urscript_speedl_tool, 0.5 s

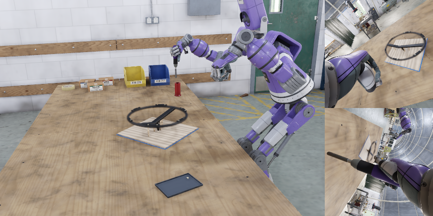R 28 355 2152, -89 34 -29, 30 -2 -95, 0, tips 65 96 79, 21 46 90, 5 39 82, -11 33 72. L 248 364 1402, 0 100 0, 96 0 27, 0, tips 16 -41 106, 20 -50 107, 7 -45 63, -10 -43 56. Base. Camera 646, -1 32 95, 100 4 0

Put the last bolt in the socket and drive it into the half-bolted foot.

speedl(in_tool([0.000, 0.000, 0.000, 0.00, 0.00, 0.00]), a=5) # right
rq_move(255) # right
set_thumb([0.000, 0.000, 0.000]) # right
set_index([0.000, -0.002, -0.002]) # right
set_middle([0.000, 0.000, 0.000]) # right
set_ring([0.000, 0.000, 0.000]) # right
speedl(in_tool([0.000, 0.000, 0.000, 0.00, 0.00, 0.00]), a=5) # left
rq_move(255) # left
set_thumb([0.000, 0.000, 0.000]) # left
set_index([0.000, 0.000, 0.000]) # left
set_middle([0.000, 0.000, 0.000]) # left
set_ring([0.000, 0.000, 0.000]) # left
set_base([0.000, 0.000, 0.000])
